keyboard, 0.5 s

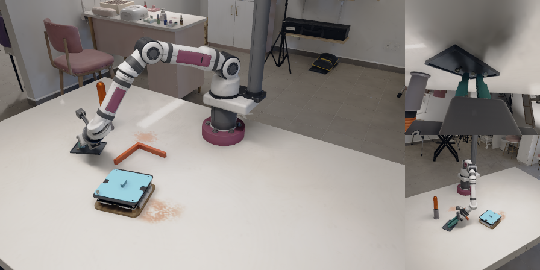R -444 674 1005, -51 64 58, -75 0 -66, 13. Camera 1455, 0 53 85, 100 0 0

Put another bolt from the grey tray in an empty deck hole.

> f3 w1 x13
